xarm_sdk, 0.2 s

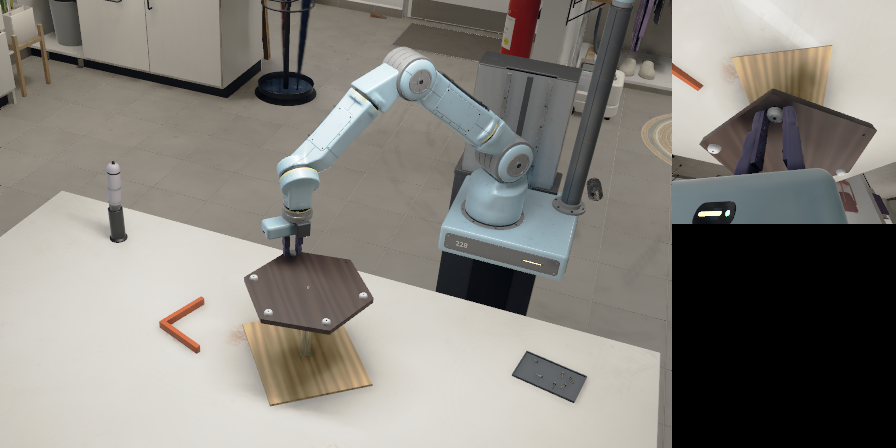R 500 -376 215, 1 1 -100, -71 70 0, 18. Base. Camera 1855 178 1266, -79 -27 -56, -36 93 6
arm.set_servo_cartesian([500.3, -376.4, 214.7, -180.0, 0.5, -134.4])
arm.set_gripper_position(209)
base.move(0.0, 0.0, 0.0)

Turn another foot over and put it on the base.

arm.set_servo_cartesian([500.2, -376.4, 211.3, -180.0, 0.5, -134.4])
arm.set_gripper_position(165)
